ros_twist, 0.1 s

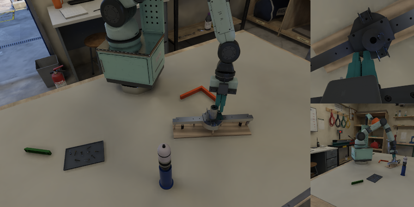R 176 434 87, 28 2 -96, 7 -100 0, 6. Camera 799 422 670, -68 -28 -68, -32 94 -7

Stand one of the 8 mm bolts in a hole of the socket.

twist: {linear: {x: 0.000, y: 0.000, z: -0.009}, angular: {x: 0.00, y: 0.00, z: 0.00}}
gripper: {position: 0.000}
